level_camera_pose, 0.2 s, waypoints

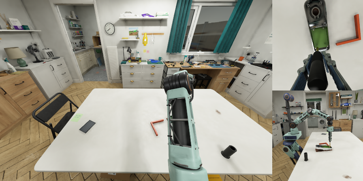R 369 558 591, -1 100 1, -96 -1 -27, 30. Base. Head 1 33. Camera 725, 0 54 84, 100 0 0
R592639398499600501404499473030 B500500500 E500500

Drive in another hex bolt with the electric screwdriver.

R592639398499600501404499473015
